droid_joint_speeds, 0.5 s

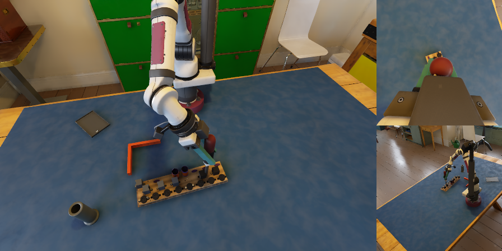R joints 16 26 109 24 59 -130, 404 8 159, 17 47 -86, 94 -34 0, 31. Camera 654 -95 614, -63 9 -77, 18 98 -3

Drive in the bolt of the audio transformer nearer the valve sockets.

[0.00, 0.00, 0.01, 0.01, -0.01, -0.01, 1.00]
